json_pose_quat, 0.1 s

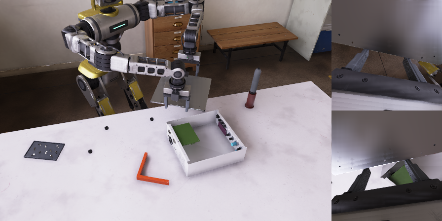R 563 -74 894, -4 6 -100, 88 48 -1, 84. L 426 174 893, 2 -6 -100, -87 -49 1, 84. Base. Camera 1187 -833 1710, -51 56 -65, 74 67 0
{"right": {"position": [0.563, -0.074, 0.894], "rotation": [0.033, -0.508, -0.860, -0.014], "gripper": 0.084}, "left": {"position": [0.426, 0.174, 0.893], "rotation": [0.019, 0.861, -0.507, 0.025], "gripper": 0.084}, "base": [0.000, 0.000, 0.000]}

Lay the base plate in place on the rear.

{"right": {"position": [0.556, -0.061, 0.895], "rotation": [0.049, -0.504, -0.862, -0.025]}, "left": {"position": [0.431, 0.165, 0.897], "rotation": [0.027, 0.862, -0.504, 0.044]}, "base": [0.009, 0.000, -0.017]}
